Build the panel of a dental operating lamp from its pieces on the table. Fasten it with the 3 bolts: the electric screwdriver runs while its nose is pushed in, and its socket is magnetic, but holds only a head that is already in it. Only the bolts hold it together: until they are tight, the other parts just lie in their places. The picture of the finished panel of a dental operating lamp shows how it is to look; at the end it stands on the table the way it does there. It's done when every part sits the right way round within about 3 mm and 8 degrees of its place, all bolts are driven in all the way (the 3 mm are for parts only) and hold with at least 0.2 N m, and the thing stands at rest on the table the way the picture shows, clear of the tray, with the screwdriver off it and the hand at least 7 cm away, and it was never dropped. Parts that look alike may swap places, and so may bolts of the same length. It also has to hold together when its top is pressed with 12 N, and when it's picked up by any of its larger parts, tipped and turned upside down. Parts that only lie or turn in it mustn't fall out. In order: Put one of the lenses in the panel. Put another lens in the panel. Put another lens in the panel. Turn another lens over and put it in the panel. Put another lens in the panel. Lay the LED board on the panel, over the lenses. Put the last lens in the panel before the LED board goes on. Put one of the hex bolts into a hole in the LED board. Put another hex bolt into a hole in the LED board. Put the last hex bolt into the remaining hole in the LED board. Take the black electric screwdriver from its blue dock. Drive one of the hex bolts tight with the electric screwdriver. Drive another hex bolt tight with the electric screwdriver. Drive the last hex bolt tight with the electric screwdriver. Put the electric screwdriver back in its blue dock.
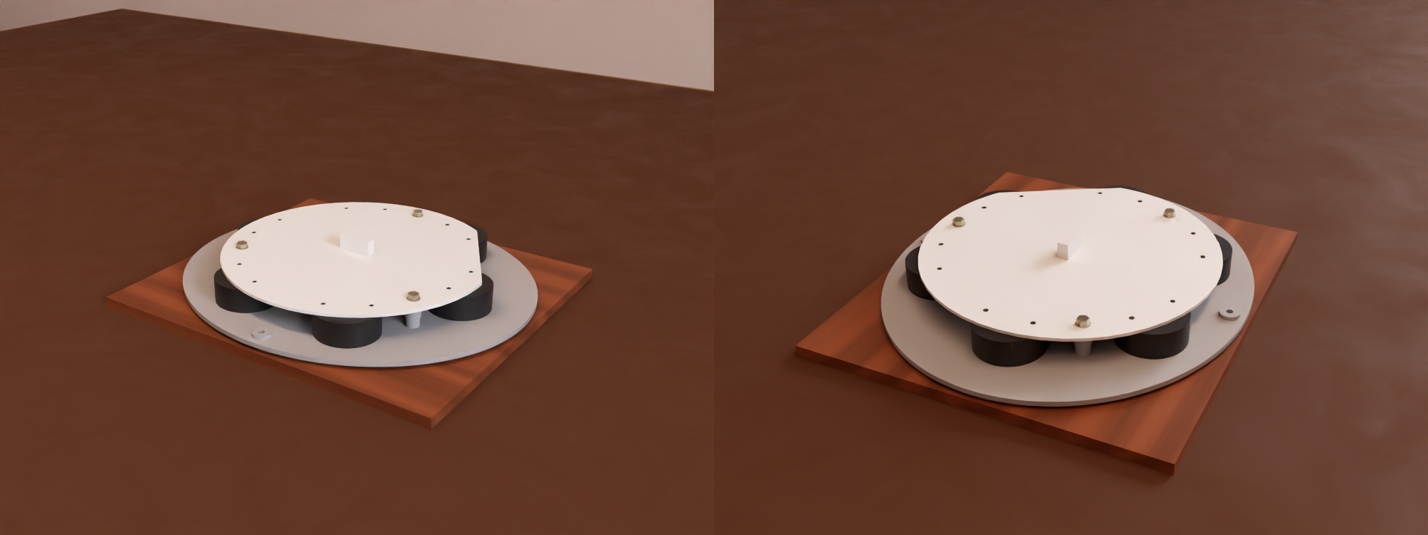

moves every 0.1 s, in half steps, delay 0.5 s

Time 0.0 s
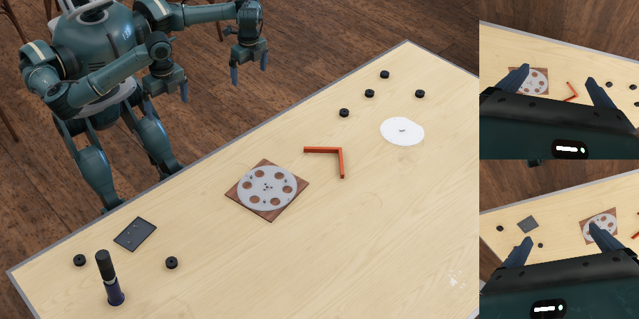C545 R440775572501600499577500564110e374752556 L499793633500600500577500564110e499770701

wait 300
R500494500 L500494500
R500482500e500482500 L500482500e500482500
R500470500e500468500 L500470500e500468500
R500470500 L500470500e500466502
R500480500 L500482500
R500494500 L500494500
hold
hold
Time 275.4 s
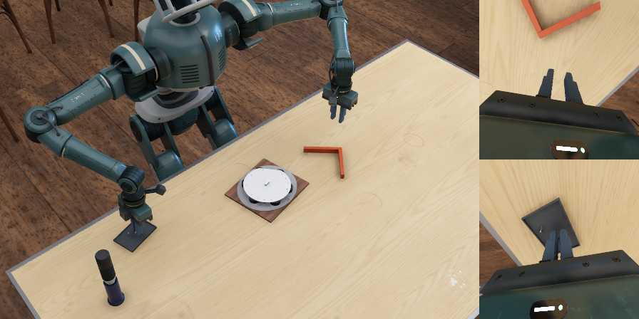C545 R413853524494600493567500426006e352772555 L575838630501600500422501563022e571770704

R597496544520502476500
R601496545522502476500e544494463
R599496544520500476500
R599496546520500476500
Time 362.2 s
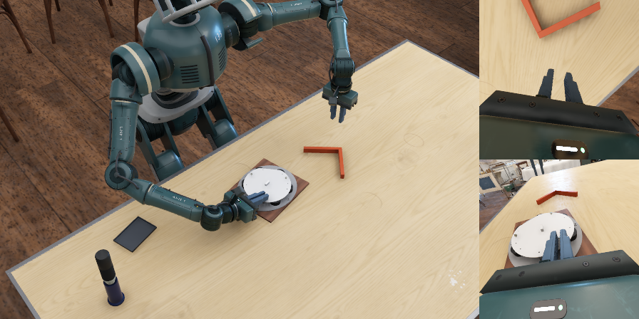C545 R511849554574527562565495424006e403819548 L575838630501600500422501563022e571770704

hold
Re501516514
hold
R498504500
R498502500
R496502498
hold
R500502498
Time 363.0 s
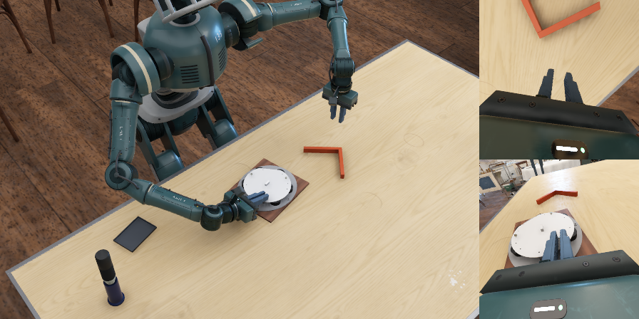C545 R511849554574527562565494425006e403820549 L575838630501600500422501563022e571770704

R502502498
R502500498
R502498500
R502500502
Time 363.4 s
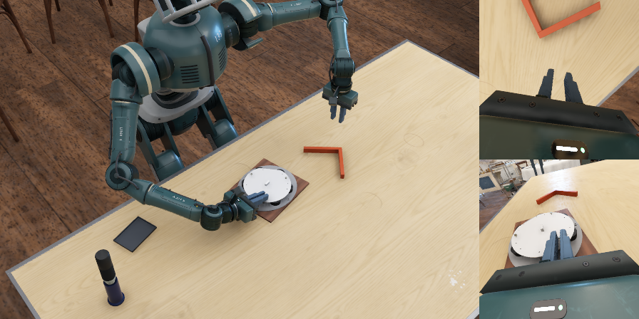C545 R511849554574527562565494424006e403821550 L575838630501600500422501563022e571770704

hold
hold
hold
hold
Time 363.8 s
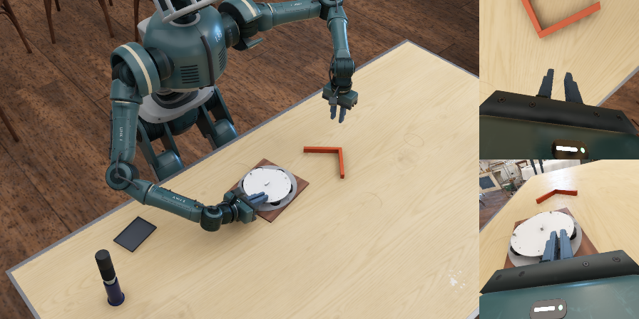C545 R511850554574527562565495424006e403821550 L575838630501600500422501563022e571770704

hold
Re501510508
R500502500
hold
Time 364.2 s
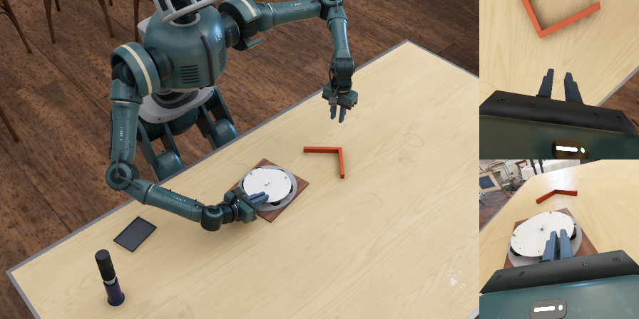C545 R511850554574527562565495424006e404821550 L575838630501600500422501563022e571770704

R500502500
R500504500
hold
hold
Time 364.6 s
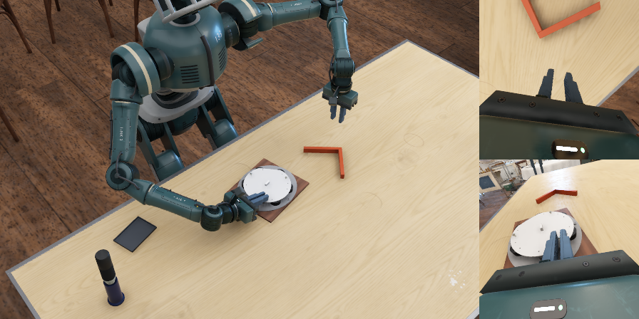C545 R511850554574527562565495424006e404821550 L575838630501600500422501563022e571770704

hold
hold
hold
hold
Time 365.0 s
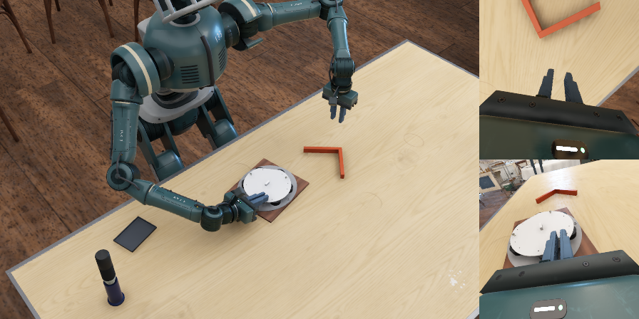C545 R511850554574527562565495424006e404822551 L575838630501600500422501563022e571770704

hold
hold
R500502500498500500514
R500502500498500500508
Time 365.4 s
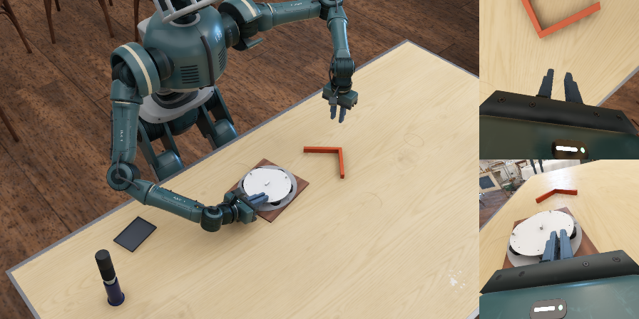C545 R511850554574527562565495424006e404822551 L575838630501600500422501563022e571770704

R500500500500500500500
hold
hold
hold
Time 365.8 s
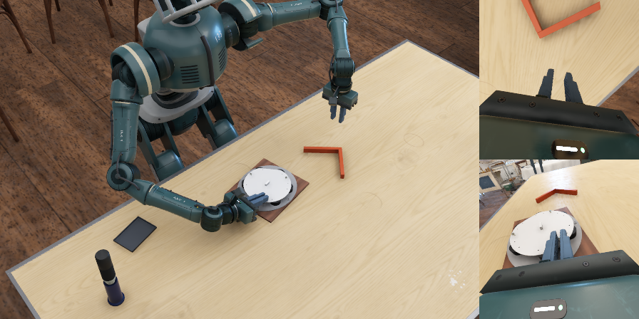C545 R511850554574527562565495424006e404822551 L575838630501600500422501563022e571770704

hold
hold
hold
hold
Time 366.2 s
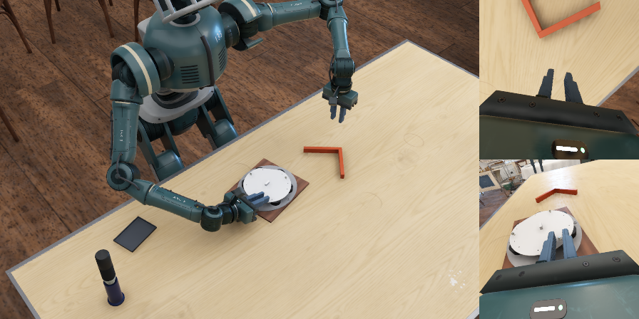C545 R511850554574528562565494424014e404822551 L575838630501600500422501563022e571770704

hold
hold
hold
hold
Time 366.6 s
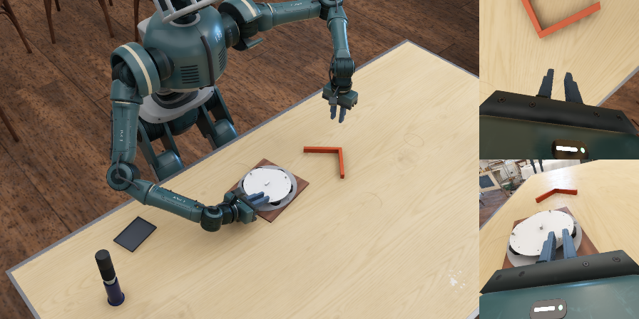C545 R511850554574528562565494424014e404822551 L575838630501600500422501563022e571770704

hold
hold
hold
hold
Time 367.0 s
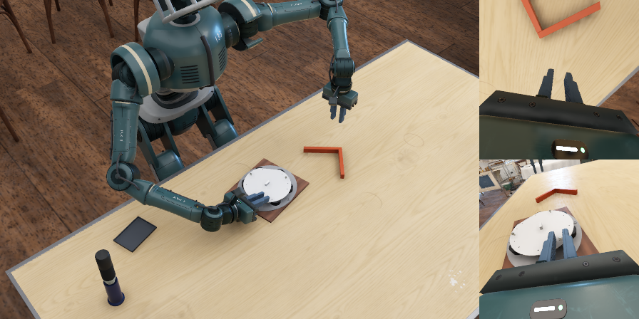C545 R511850554574528562565494424014e404822551 L575838630501600500422501563022e571770704

hold
hold
hold
hold
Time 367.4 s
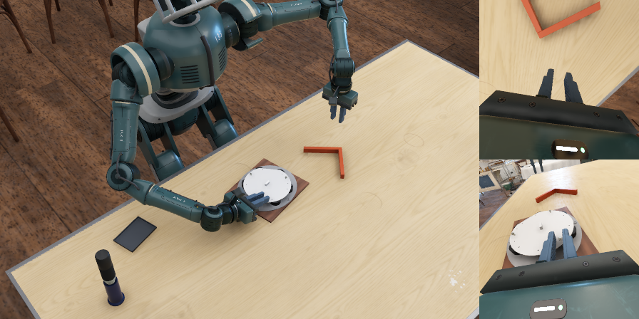C545 R511850554574528562565494424014e404822551 L575838630501600500422501563022e571770704

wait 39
R500496500
R500490500
R500478500
R500464500
R496454496
R491448491500500504500
R478450480499502508500
R461458470496502515500
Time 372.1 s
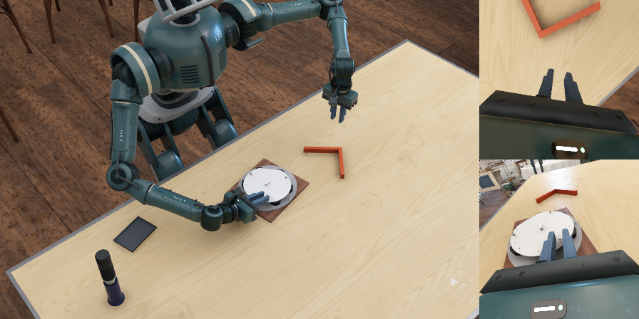C545 R511849554574528562565494424014e404822550 L575838630501600500422501563022e571770704

R445466458494502521500
R434472447495504525540
R427474441493506529540
R425476440491506529540
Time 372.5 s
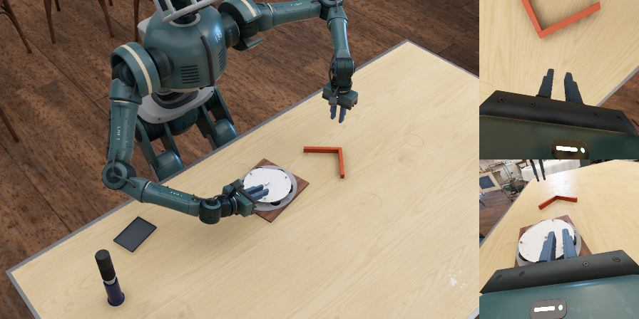C545 R510840553573529562565495424014e401818548 L575838630501600500422501563022e571770704

R427476439491506529540
R425476438491508529533
R423474438491508529500
R425474440491508527500
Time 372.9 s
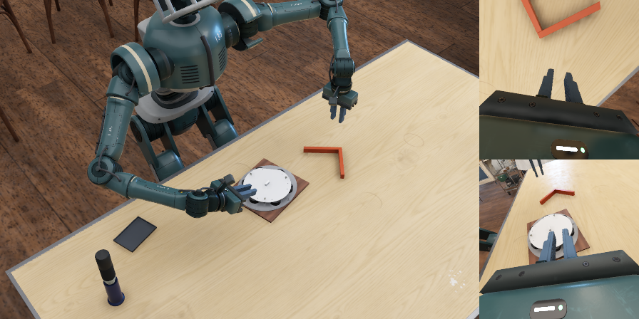C545 R499832544570542558563502423015e392808543 L575838630501600500422501563022e571770704

R423474438491508527500
R421474438491510527500
R421474438489510527500
R421474438489510527500
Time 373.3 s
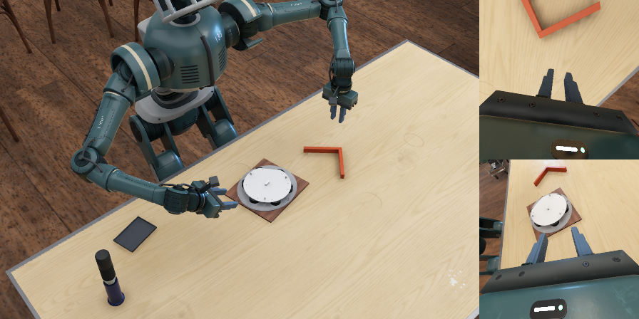C545 R482826530562560551558510419051e384797540 L575838630501600500422501563022e571770704

R423474438489512527500
R423472438489512525500
R421472436487512526500
R423472436487512526500
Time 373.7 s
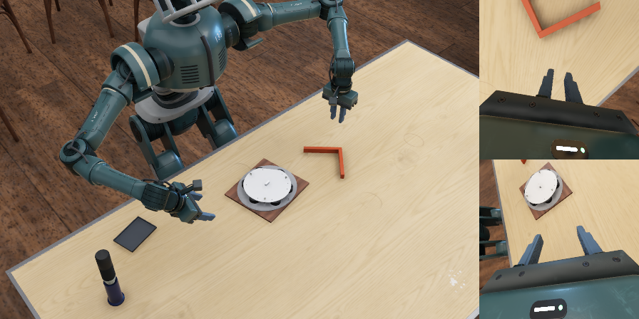C545 R465820517551575542549515414066e378788539 L575838630501600500422501563022e571770704

R425472436487512526500
R425472436487512526500
R423472436484512524500
R423472436482512524500
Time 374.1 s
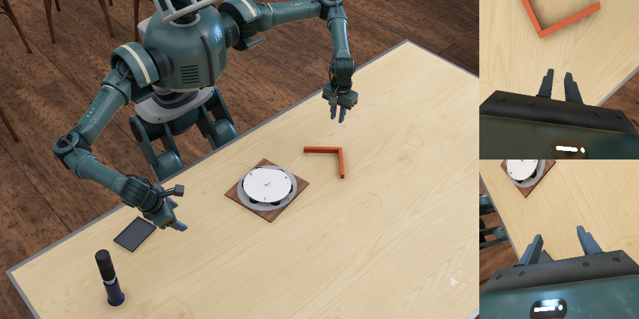C545 R448814503538587532538517409066e376782539 L575838630501600500422501563022e571770704

R423472436482512524500
R423474436484512524500
R432480443486512520500
R449490457488510515500
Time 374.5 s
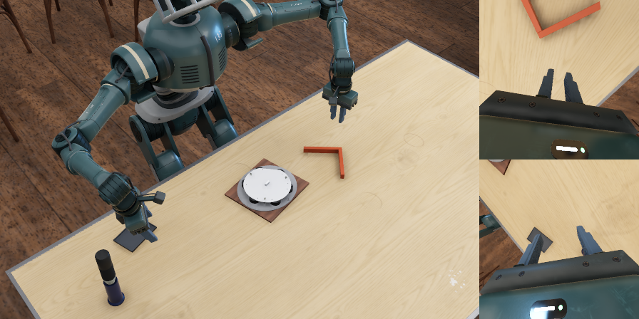C545 R431808489523595520526514404066e377777538 L575838630501600500422501563022e571770704

R467500471489506511500
R484506484
R493506493
R498504496498500502500
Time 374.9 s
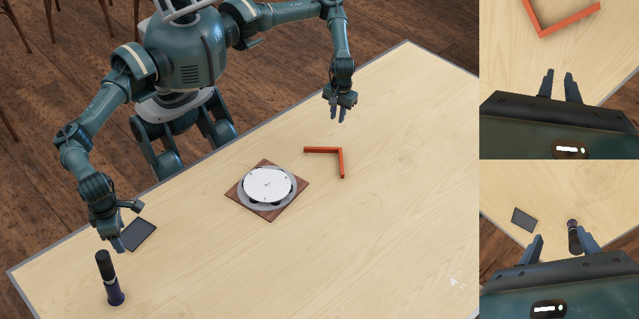C545 R416802477510599508516507402066e380772536 L575838630501600500422501563022e571770704

hold
R502500500
hold
hold
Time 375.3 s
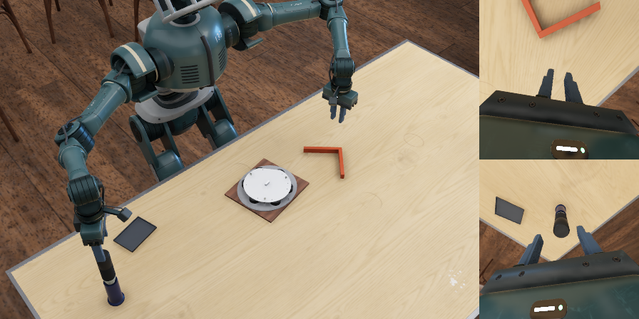C545 R405801469500600500509500400066e381770536 L575838630501600500422501563022e571770704

hold
hold
hold
R500504500500500500488
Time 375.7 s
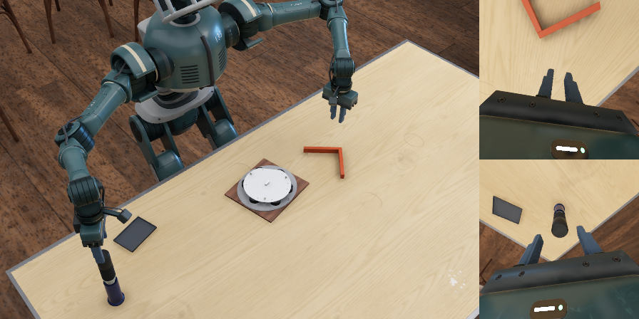C545 R405801469499600500509500400066e381770536 L575838630501600500422501563022e571770704

R498510500
R496522498
R496538498
R496552498
R498556498
R500558500
R500556500
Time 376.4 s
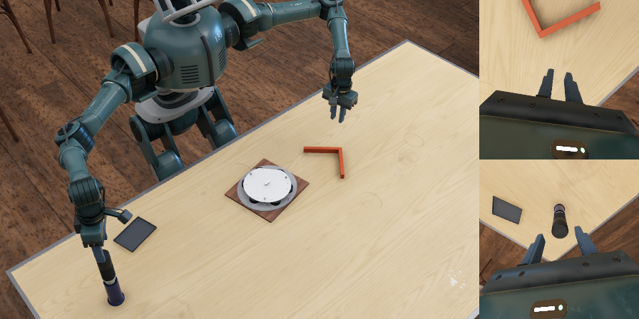C545 R405802469499600500509500400055e381771536 L575838630501600500422501563022e571770704

R498550500
R500534500
R500520500
hold
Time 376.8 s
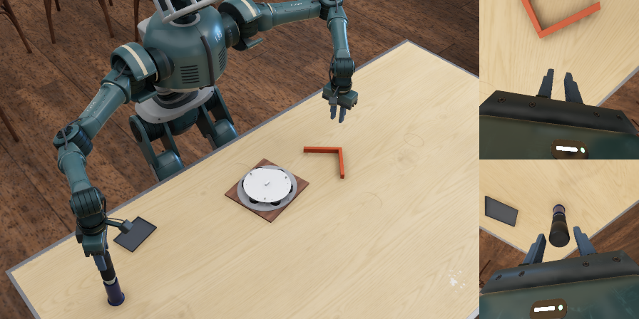C545 R404812468499600500509500400054e379774537 L575838630501600500422501563022e571770704

R500502500
R502500500500500498460
R500500500500500500460
R500500500500500500460
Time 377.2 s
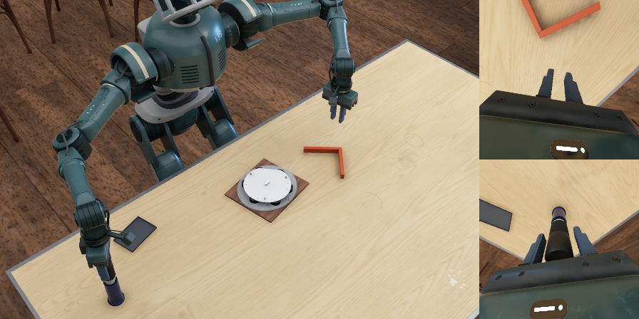C545 R404823468499600500509500400054e377778538 L575838630501600500422501563022e571770704

R500500500500500500460
R502500500500500500490
R502500500500500500490
R502500500500500500490
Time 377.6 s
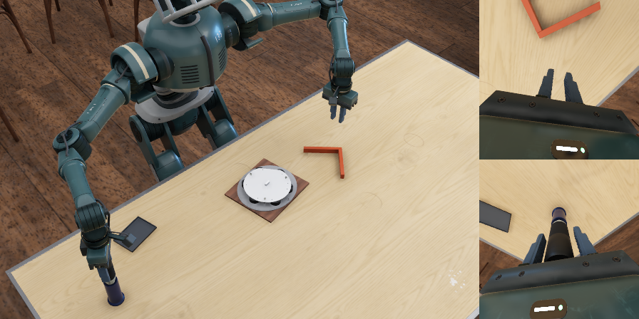C545 R404824468499600500509500400054e377778538 L575838630501600500422501563022e571770704

hold
hold
hold
hold
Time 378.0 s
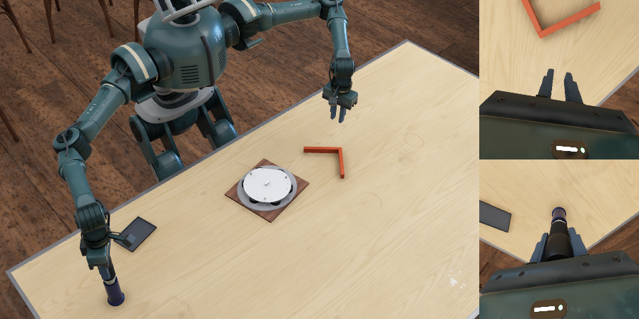C545 R404824468499600500509500400037e377778538 L575838630501600500422501563022e571770704

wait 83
L496500496498500502478
L489502491496500504500
L478502480491502509500
L464502468486502516500
L451504459480502520500
L443504452474504523500
L438502448473504525500
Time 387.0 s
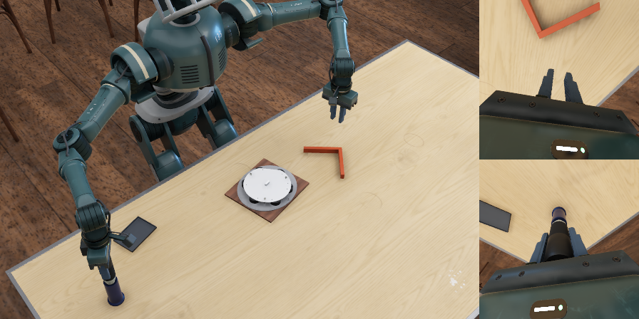C545 R404824468498600500509500400037e377778538 L575838630500600499422501563022e571770704

L434504447471504527500
L436502447471504527500
L438502446471504527500e503512488
L438500446473502525500
